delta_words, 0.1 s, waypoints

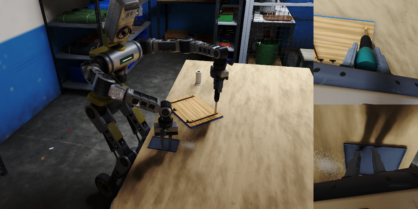R 16 859 1056, 0 100 -1, -100 0 -4, 25. L 313 706 1344, -1 100 0, 34 0 -94, 36. Base. Camera 888, -2 51 86, 100 4 0

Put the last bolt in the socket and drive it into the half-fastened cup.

R up 9 near 1 tipaway 0 open 5 L down 7 tipaway 0 close 10 B500500500
